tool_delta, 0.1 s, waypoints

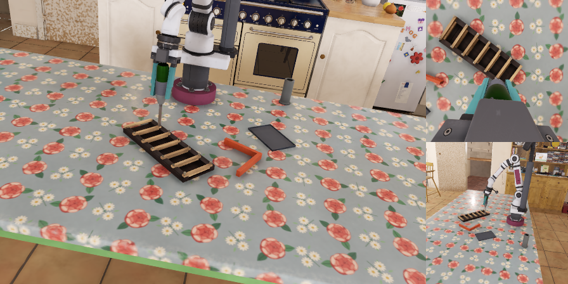R -100 504 1096, -7 97 -22, -95 0 30, 37. Camera 644, 6 51 86, 99 -12 0

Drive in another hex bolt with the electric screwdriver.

R500500501500500500463
